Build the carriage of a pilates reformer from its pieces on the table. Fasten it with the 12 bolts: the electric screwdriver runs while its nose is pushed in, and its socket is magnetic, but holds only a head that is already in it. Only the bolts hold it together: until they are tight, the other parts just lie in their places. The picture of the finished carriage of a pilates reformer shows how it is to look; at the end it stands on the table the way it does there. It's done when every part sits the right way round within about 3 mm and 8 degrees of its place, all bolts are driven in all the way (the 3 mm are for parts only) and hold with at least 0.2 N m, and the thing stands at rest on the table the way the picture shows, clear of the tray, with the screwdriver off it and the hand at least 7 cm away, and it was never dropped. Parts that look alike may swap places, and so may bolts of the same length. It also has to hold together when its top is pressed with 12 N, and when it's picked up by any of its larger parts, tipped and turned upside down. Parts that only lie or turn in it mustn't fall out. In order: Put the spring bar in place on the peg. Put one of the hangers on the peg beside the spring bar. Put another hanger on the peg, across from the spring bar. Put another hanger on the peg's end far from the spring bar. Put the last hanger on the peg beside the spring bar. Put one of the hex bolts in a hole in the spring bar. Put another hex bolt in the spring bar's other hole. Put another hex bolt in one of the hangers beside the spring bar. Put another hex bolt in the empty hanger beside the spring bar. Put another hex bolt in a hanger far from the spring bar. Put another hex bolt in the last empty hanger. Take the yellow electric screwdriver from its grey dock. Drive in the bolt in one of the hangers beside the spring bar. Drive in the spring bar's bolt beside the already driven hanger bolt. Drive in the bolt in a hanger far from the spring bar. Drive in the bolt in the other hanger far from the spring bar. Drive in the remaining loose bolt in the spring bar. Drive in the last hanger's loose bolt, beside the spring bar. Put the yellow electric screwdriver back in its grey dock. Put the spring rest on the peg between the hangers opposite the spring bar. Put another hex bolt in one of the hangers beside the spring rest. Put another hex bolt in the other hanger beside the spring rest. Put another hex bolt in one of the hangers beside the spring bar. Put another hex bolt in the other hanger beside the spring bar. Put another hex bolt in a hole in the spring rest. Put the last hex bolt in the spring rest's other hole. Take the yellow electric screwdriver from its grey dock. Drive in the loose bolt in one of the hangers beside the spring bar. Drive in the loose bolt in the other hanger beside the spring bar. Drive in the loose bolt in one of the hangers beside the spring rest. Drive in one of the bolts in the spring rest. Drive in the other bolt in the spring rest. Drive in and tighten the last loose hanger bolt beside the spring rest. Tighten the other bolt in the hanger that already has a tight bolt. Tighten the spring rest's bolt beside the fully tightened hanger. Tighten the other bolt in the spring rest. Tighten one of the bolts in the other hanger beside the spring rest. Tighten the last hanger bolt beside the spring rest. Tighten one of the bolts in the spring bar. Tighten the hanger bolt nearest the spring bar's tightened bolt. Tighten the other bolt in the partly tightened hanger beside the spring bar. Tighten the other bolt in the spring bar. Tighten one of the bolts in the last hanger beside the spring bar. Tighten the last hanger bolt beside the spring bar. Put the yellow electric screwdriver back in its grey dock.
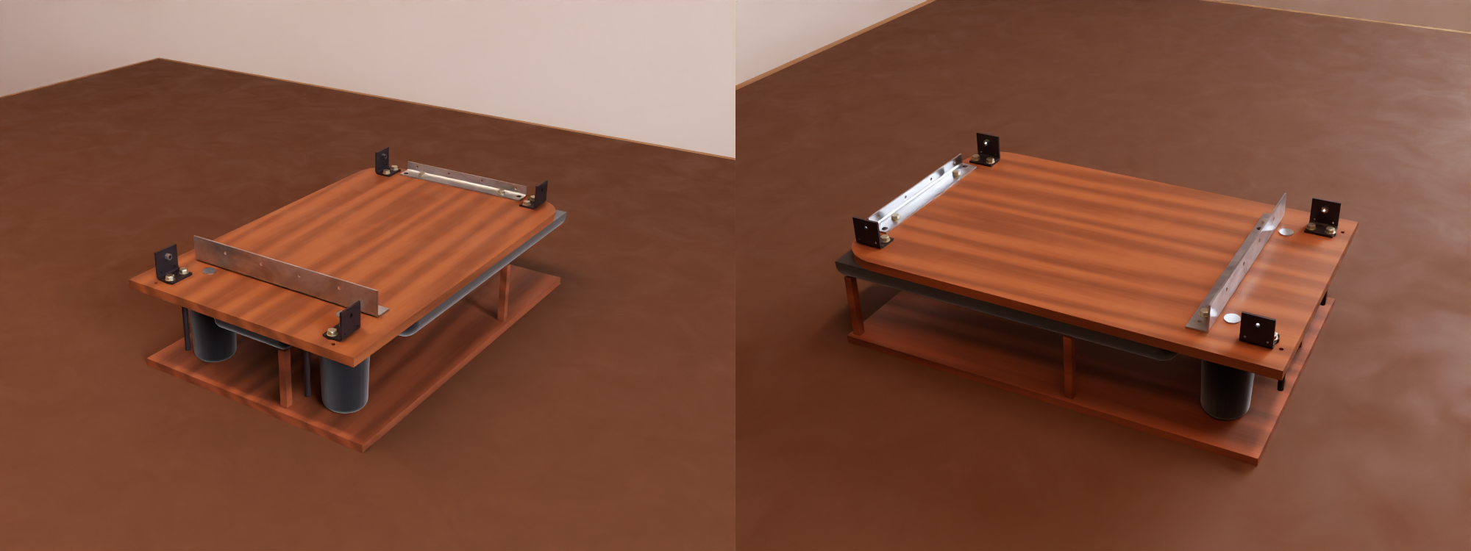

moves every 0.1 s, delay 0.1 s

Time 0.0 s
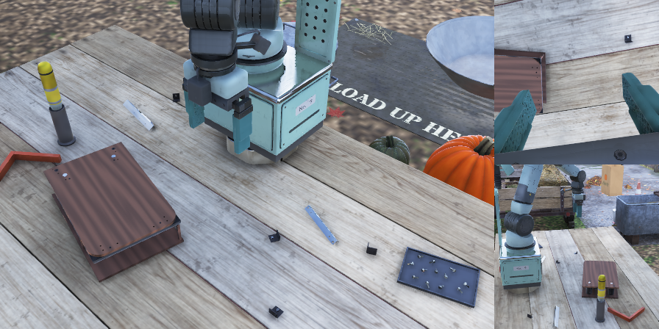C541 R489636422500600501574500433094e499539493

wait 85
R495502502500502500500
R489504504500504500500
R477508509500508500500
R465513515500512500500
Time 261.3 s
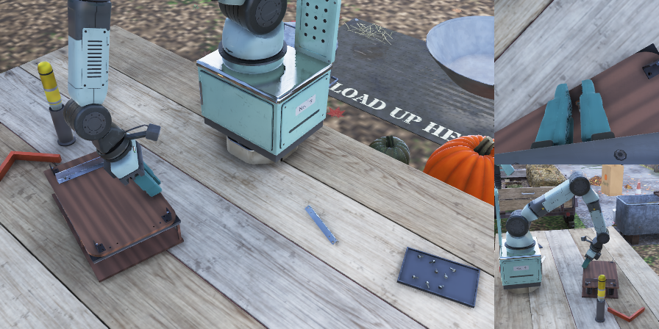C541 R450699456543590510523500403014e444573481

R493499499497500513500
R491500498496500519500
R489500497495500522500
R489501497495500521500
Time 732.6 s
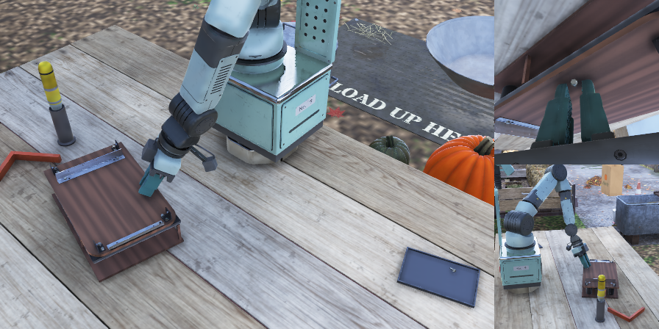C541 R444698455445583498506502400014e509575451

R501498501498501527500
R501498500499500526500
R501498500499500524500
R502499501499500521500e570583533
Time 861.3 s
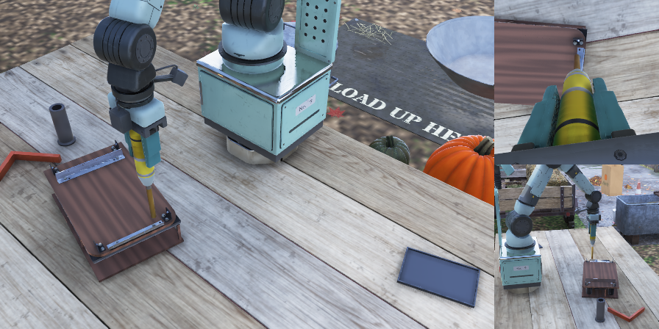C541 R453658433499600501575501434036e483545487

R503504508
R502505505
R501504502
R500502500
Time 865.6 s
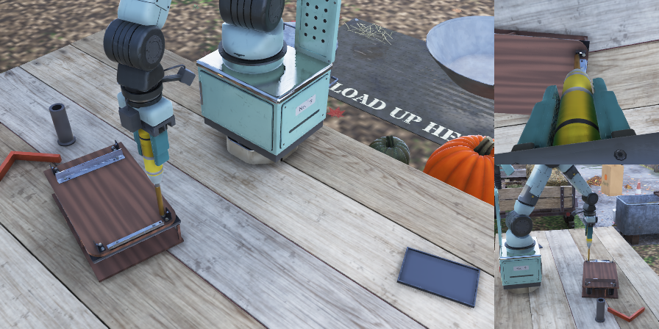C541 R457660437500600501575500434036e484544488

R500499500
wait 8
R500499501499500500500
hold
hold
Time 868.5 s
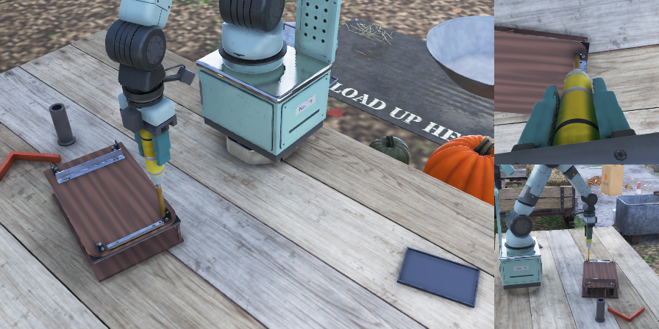C541 R457661438501600500580500440036e483544489

R499499501500480500500
R499499500500480500500
R499500500500479500500
R499500500500480500500
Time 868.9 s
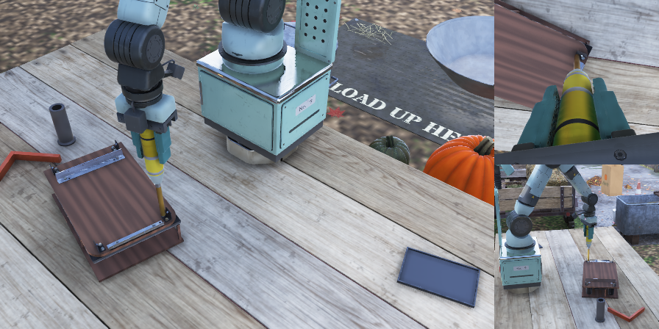C541 R457661438501600500594499465036e481544490

R500500500500480500500
R500499501500480500500
R500499501500479500500
R499500500500480500500
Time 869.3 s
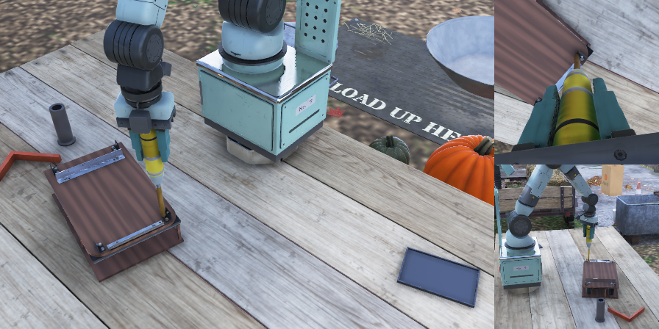C541 R456661438500600500600500493036e479544491

R499500500500480500500
R499500500500480500500
R499500500501480500500
R499500500501480500500
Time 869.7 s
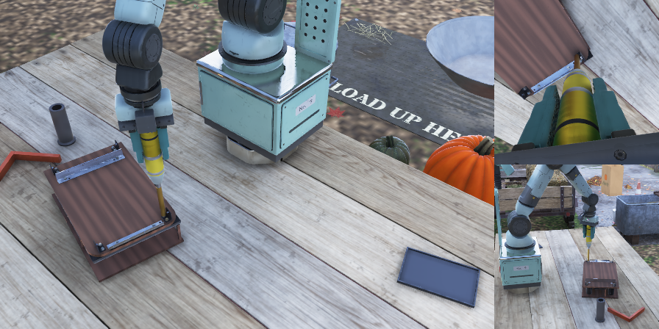C541 R456661438501600500598499522036e477544492

R500500500500485500500
R500500500500492500500
hold
hold
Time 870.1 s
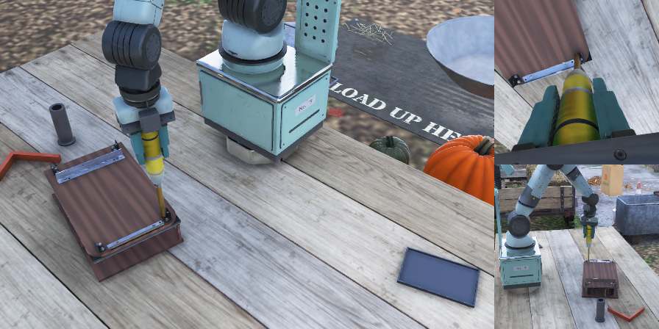C541 R456661438501600500591499542036e476544493

hold
hold
hold
hold
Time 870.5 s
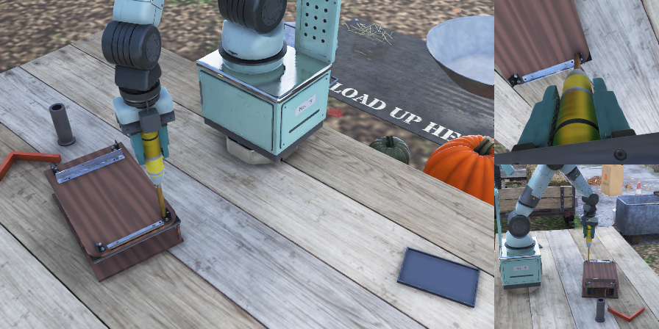C541 R456661438501600500591499542036e476544492

hold
R500500501501505500500
R500500501501513500500
R501500502500519500500
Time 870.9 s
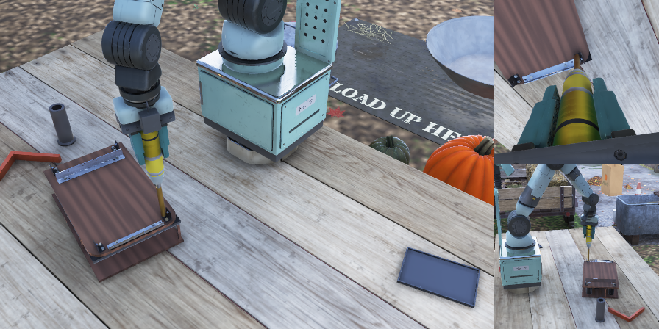C541 R456661438501600500591499540036e476544492

R501500502500521500500
R501500501501521500500
R500499500501520500500
R500498500500515500500
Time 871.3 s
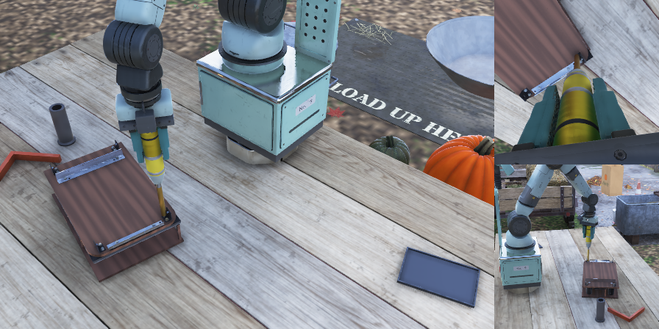C541 R456661438501600500599499513036e478544492

hold
R500499501
hold
R500499500
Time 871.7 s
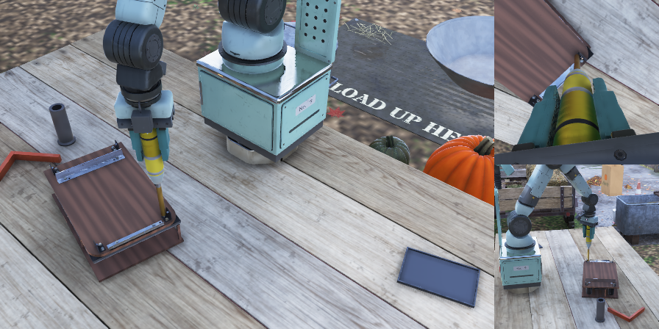C541 R456661438501600500600499500036e479544491

hold
hold
hold
hold
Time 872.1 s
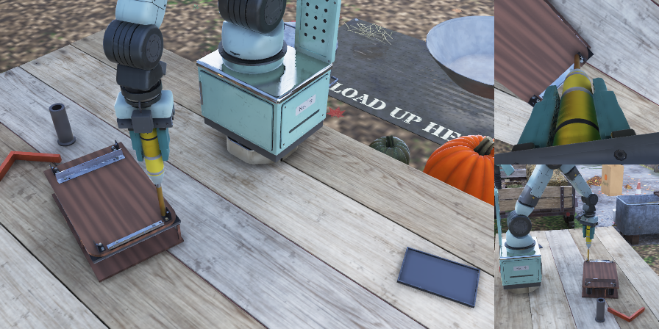C541 R456661438501600500600499500036e479544491

hold
hold
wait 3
R500498499
R500498498501500500500
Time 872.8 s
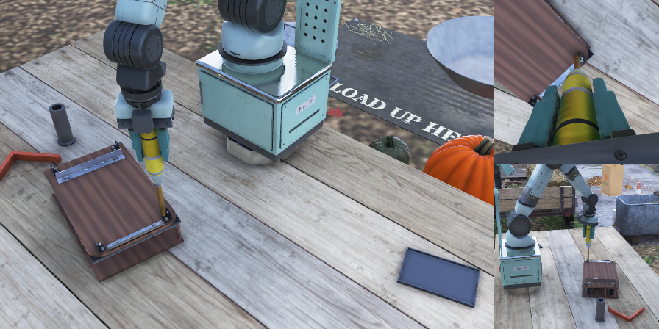C541 R456661438501600500600499500036e479544491

hold
hold
hold
hold
hold
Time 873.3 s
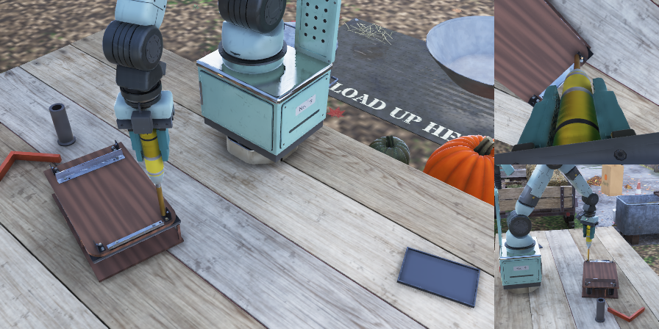C541 R456661438501600501600499500036e479544491

hold
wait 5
R500500500
R500501500
R500502500
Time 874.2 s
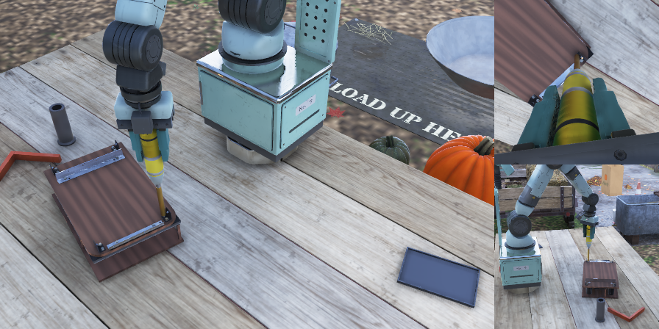C541 R456661438501600501600499500036e479544491

R500502500
R500504500
R500505500
hold
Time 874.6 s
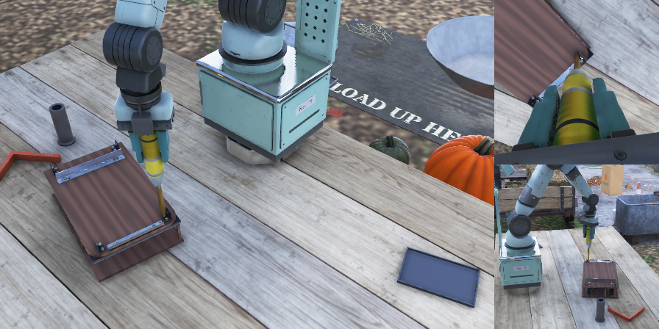C541 R456662438501600501600499500036e478544490

hold
R500503500
R501504500
R500504501
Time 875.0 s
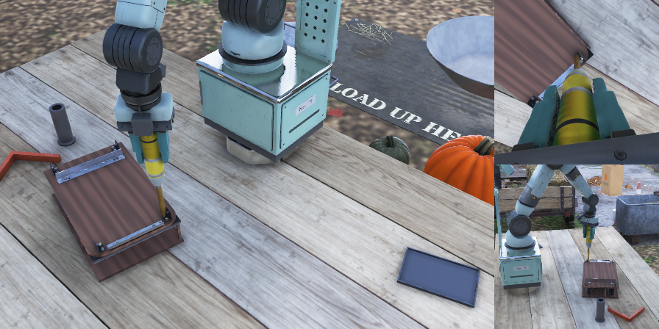C541 R456662438501600501600499500036e478545490

hold
hold
hold
R500503500
